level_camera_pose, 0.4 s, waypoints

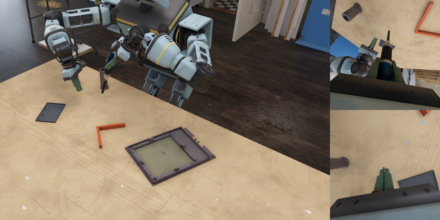R -392 899 1375, 25 96 -7, -22 -1 -98, 2. L -220 705 1282, -67 74 8, 7 16 -98, 30. Base. Camera 989, 2 59 80, 100 -4 0
R402725594525596493478499402002 L445676571433574508507516402030 B500500500

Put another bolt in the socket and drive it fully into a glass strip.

R414726590544587478456500410000 L437677578431572509506518402000
